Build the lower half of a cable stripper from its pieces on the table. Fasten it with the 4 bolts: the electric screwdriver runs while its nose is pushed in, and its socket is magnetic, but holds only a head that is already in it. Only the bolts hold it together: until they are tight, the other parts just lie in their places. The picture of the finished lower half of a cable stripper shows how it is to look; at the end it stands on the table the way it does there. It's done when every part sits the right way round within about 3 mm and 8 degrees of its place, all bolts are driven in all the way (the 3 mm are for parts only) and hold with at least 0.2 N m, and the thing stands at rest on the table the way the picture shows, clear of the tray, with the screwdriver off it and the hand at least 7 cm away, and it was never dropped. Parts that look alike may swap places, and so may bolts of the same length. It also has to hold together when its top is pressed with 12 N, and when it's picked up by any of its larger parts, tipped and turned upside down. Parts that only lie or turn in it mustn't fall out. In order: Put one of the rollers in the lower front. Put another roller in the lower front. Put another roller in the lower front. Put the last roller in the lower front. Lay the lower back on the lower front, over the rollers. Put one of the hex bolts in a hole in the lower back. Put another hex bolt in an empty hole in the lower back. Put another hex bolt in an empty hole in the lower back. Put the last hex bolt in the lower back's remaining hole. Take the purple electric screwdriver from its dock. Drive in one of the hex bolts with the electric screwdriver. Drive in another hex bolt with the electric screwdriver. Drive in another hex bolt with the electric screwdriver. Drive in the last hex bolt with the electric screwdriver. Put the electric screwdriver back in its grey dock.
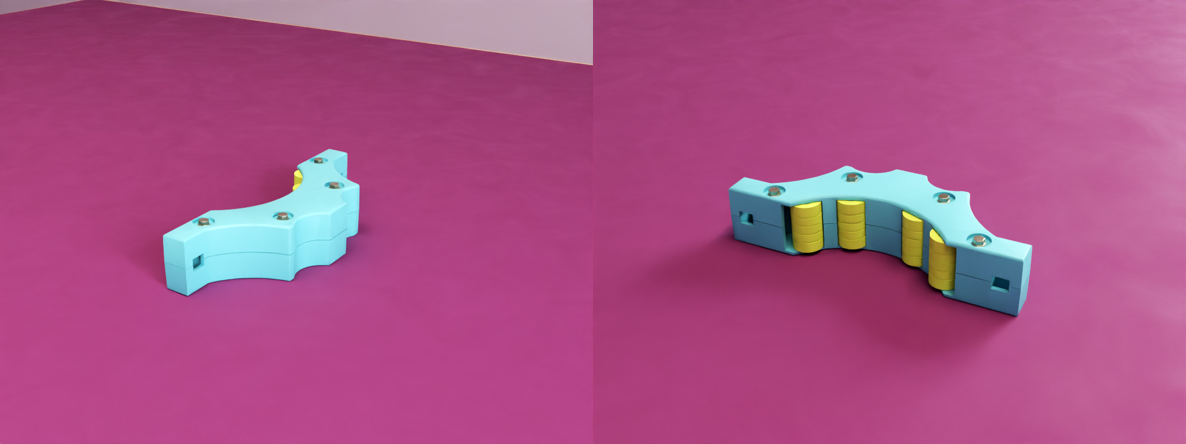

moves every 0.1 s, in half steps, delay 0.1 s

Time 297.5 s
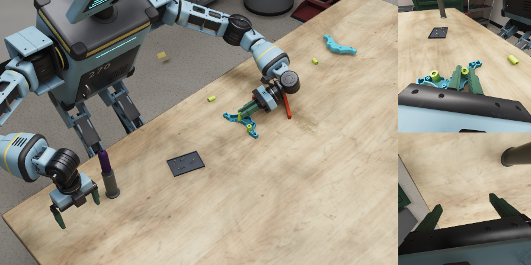C545 R401790459500600500573500568110e331734492 L527805579414542469476521595017e528762654

hold
L499500499
hold
L497500500
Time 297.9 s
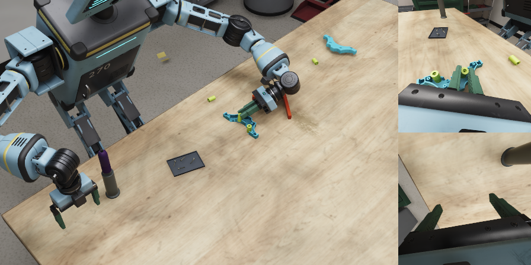C545 R401790459500600500573500568110e331734492 L527805579414542470476521595017e528762654

hold
hold
L501502499
L503502497
